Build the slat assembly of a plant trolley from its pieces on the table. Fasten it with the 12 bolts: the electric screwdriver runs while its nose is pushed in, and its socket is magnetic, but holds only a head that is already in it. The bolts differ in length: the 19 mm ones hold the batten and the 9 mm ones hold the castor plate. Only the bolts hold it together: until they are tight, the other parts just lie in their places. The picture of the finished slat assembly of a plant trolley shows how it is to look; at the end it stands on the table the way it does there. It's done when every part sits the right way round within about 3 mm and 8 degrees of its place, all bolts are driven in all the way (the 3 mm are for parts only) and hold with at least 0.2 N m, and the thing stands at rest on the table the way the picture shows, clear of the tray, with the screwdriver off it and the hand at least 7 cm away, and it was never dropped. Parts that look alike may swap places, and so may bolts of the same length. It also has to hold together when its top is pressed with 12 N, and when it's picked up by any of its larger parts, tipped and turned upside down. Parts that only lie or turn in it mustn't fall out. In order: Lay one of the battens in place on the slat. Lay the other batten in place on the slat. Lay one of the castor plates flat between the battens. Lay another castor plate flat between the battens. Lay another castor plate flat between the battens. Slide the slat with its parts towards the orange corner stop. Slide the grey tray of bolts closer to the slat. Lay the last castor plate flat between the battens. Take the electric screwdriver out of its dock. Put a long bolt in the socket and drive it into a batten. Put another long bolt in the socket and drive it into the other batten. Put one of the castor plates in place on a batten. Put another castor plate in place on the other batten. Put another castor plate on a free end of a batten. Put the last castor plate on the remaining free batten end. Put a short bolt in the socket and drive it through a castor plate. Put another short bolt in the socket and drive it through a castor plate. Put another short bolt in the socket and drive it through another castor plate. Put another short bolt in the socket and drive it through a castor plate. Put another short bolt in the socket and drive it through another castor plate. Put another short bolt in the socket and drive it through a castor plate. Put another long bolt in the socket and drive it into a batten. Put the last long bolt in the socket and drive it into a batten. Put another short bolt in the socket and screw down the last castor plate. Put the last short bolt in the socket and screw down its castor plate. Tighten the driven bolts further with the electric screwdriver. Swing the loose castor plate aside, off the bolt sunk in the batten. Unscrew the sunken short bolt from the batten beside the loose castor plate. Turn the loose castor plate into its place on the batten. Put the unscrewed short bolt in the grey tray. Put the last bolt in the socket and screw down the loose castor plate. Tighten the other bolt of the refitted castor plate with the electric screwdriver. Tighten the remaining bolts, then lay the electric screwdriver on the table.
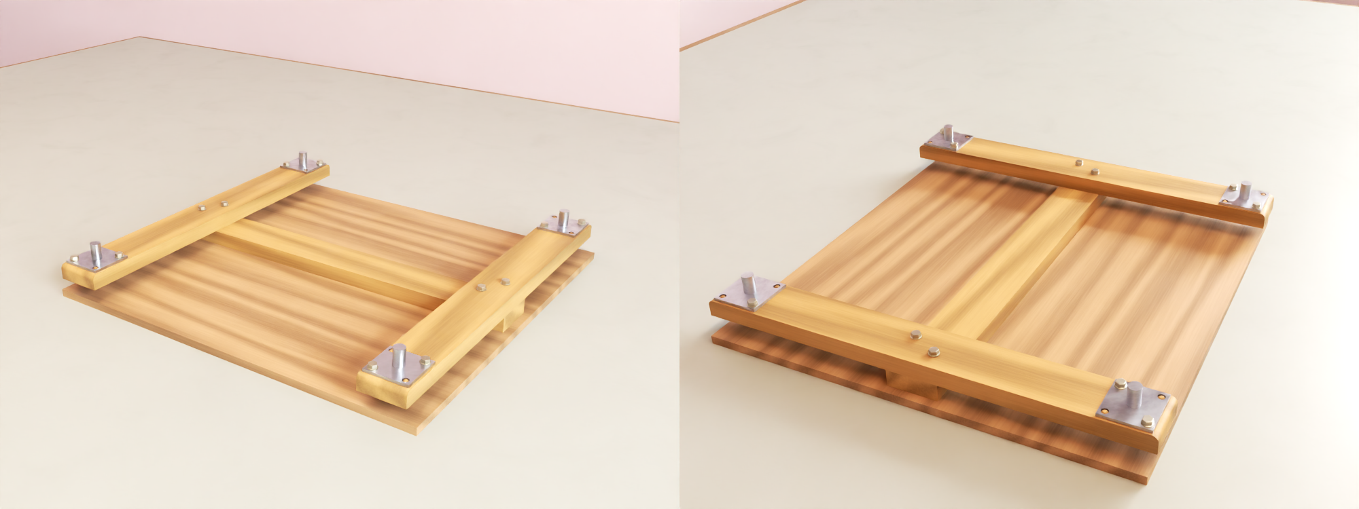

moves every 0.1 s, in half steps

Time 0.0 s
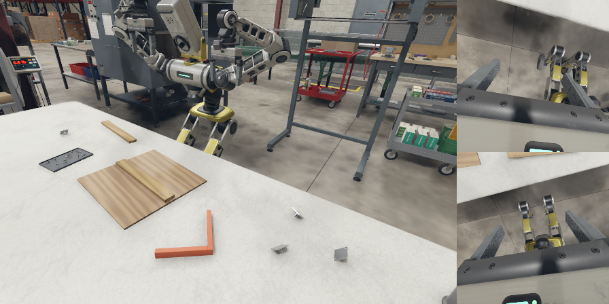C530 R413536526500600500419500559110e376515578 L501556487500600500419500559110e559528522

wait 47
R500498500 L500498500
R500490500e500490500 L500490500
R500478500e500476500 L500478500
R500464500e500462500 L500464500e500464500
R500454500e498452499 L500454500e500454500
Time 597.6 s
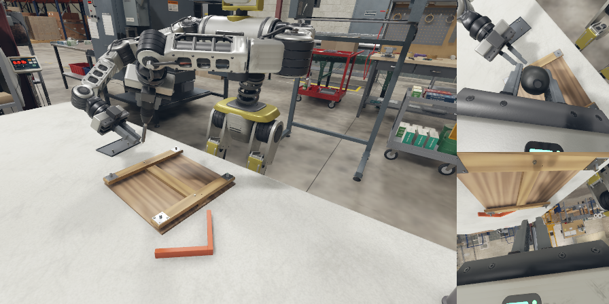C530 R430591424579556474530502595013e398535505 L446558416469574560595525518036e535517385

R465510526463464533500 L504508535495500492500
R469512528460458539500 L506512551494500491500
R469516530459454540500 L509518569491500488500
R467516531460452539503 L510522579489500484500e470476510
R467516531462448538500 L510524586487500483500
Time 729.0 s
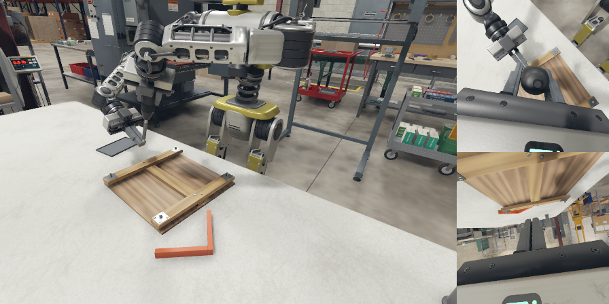C530 R436592421568553450559500581002e403547519 L447554415472575560596526512035e534513385

R500498500
hold
hold
hold
R499500502
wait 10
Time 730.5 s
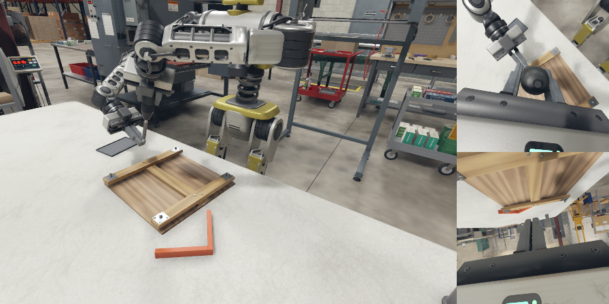C530 R435592421568553450559500581002e403547519 L447554415472575560596526512035e534513385

L498502503
L495508504
L493510503
L494508501
L497504501501494498500
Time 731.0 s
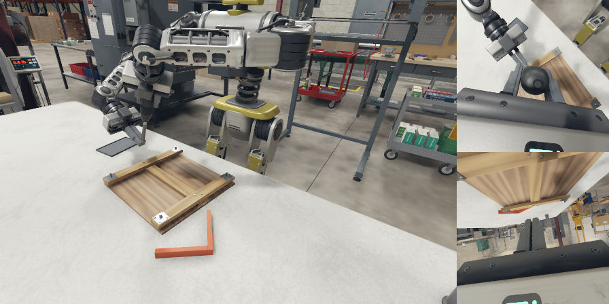C530 R435592421568554450559500581002e403547519 L445556416472575560596526512035e533514386

L498502499505484496500
L498500499509470494500
L500500500512458491500
L499498502514452490500e537492490
L496498502516452489500
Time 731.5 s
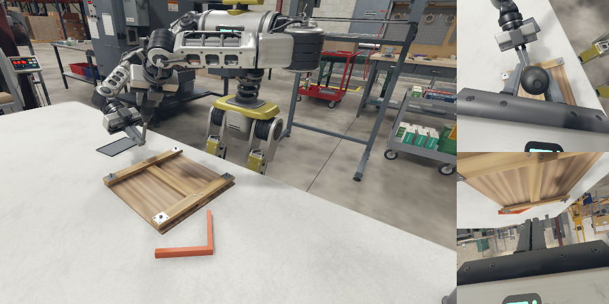C530 R435592421568554450559500581002e403546519 L445556416458572555588516545035e539514384

L494498501516452489500
L497500498515450491500e528482493
L497498498515450491500
L497498498516450489500
L497498498516450489500
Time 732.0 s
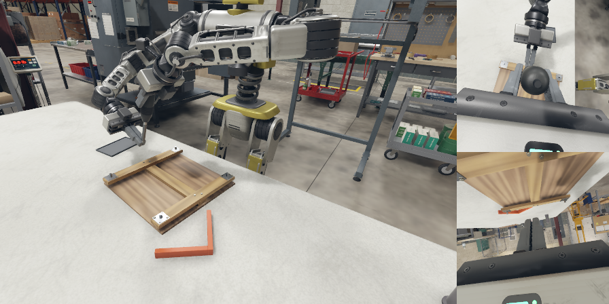C530 R435592421568554450559500581002e403546519 L444556415444570544562502578035e546508382

L499500497515450491500e509458501
L499500497515452491500
L500498496515454491500
L499500497
L500502500503498499500
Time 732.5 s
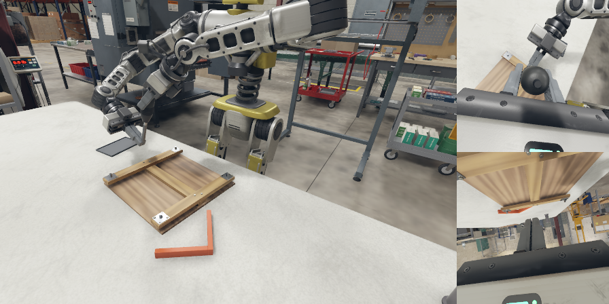C530 R436592421569553450559500581001e403546519 L444556415435571528528488595035e547498383

hold
L500500500500504500500
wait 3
L502500501
hold
hold
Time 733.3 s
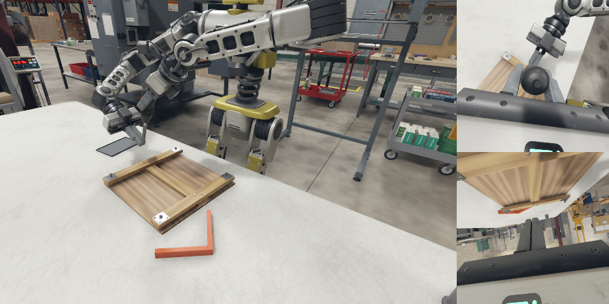C530 R436592421568553450559500581001e403546519 L444557414436571530531489594035e547500383

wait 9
R500500500500500500514
R500500500500500500512
hold
hold
R499500502 L500496500
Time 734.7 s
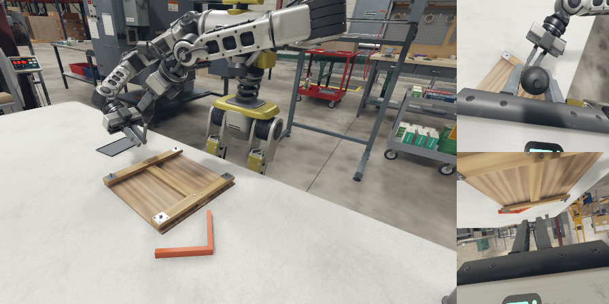C530 R435592421568553450559500581013e403546519 L444557415436571530531488594035e547500383

R494496506
R484490514498498503500 L501496498
R475484522494492513504 L501496498
R466482528489482526500 L497498498
R463482533483472539500 L489502498498500499500e483490504
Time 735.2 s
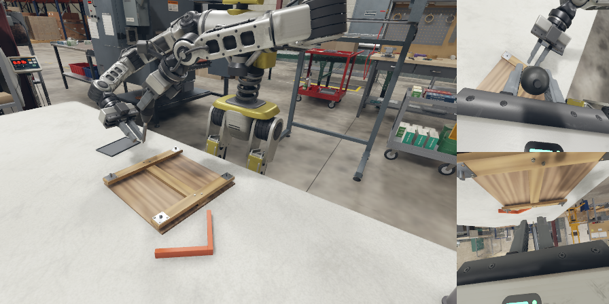C530 R431589426566558452553509584017e401543522 L444557414436571530531488594035e547500383

R461484540478462547500 L474506496496502495500
R462488542477454552500 L457510490491502492500
R462490542479450553505e484464518 L443518486490502489500
R463490541481446554500 L430522485488504485500
R462488542484444553500 L421524484487504483500
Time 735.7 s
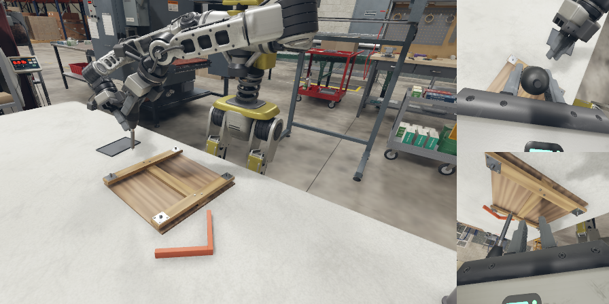C530 R420586436551578464503541591022e397534528 L431561412443578526533492594035e532501387

R462488542486442550500 L418524485486504484500
R459492543489438548500 L422528482488504485500
R459494543493436545500 L427530481488502485500
R458496545495436542505 L435530483488502488500
R461496544499434539500 L448528489489502491500
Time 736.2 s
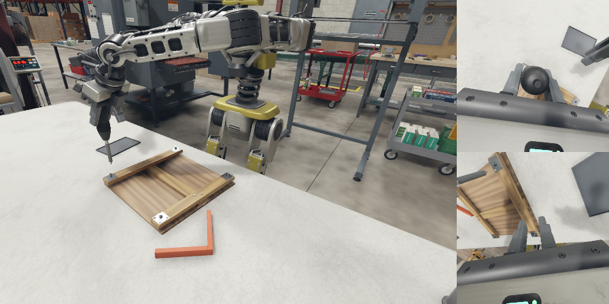C530 R410584448530593479437536569026e396528531 L411569408456588519535498594035e506508402

R461496544502430539500 L465528492493502493500
R459496543506430536497 L482526496
R460498541508432533500e497480505 L492520497498500499500
R466496536509438527500 L499512497
R470496529508450521500 L500506500
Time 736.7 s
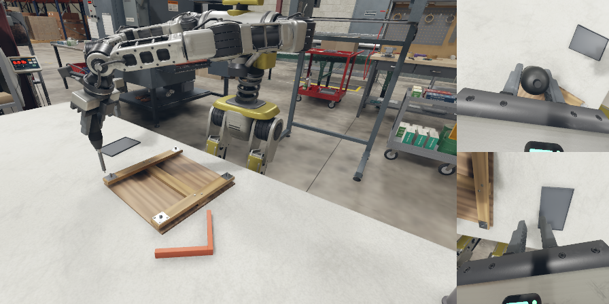C530 R399583459507600495402508518024e395524533 L406575407460590516536500593035e498514411

R480498521508466514500
R488498512506482509500 L500498500
R495498504502492504500
hold
hold
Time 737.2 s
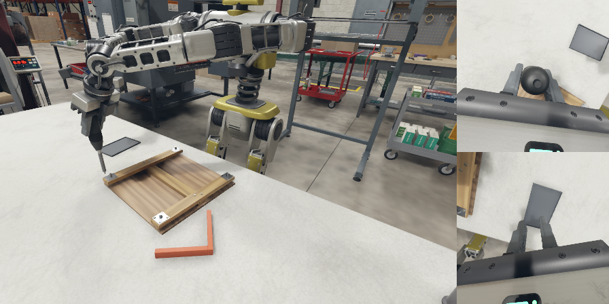C530 R396583462500600500400500501024e395523534 L406576407460590516536500593035e498514411

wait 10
L500500500
L500508500
L499514502
L499514502
L500508500
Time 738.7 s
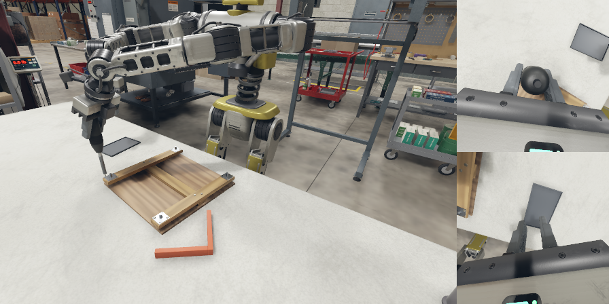C530 R396583462500600500400500501024e395523534 L406578407460590516536500593035e498516412

L501504498
L500502500
L499502502
L497500501
L501498498
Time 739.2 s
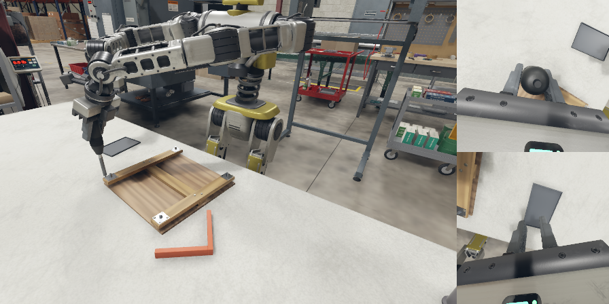C530 R396583462500600500400500501024e395523534 L406579407460590516536500593035e497517413

hold
L502498501
L500498504
L498498499
L498498496
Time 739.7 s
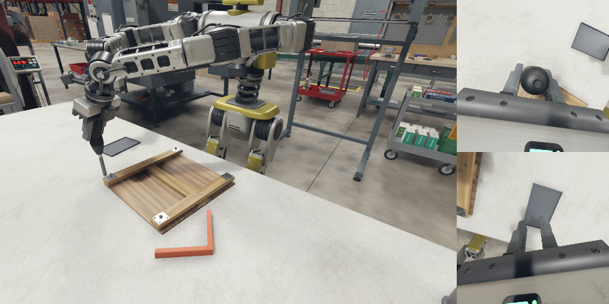C530 R396583462500600500400500501024e395523534 L406579407460590515536500593035e497517412

L501500498
L503500502
hold
L500498500
L498498499
